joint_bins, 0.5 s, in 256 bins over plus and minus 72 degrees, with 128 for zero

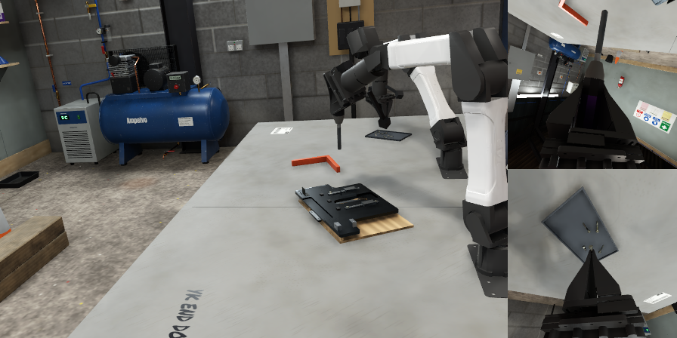R joints -63 40 62 75 87 -12, 247 -668 70, 7 -3 -100, 77 63 3, 2. L joints 50 6 91 20 94 11, 379 -80 249, 62 -64 -45, 66 74 -15, 30. Camera 276 1222 540, 25 -91 -32, -97 -23 -10

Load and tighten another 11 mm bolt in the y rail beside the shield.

144 105 151 128 113 162 0 142 118 129 111 141 158 67
